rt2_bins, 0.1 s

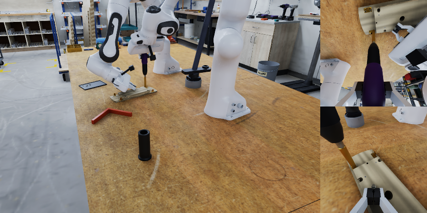R 377 -22 39, -79 28 -55, 34 94 0, 2. L 298 -47 204, 4 -46 -89, 100 8 0, 34. Camera 692 1173 509, -33 -84 -44, -93 37 0

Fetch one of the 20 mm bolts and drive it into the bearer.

0 128 128 128 128 128 128 254 128 128 129 128 128 128 255
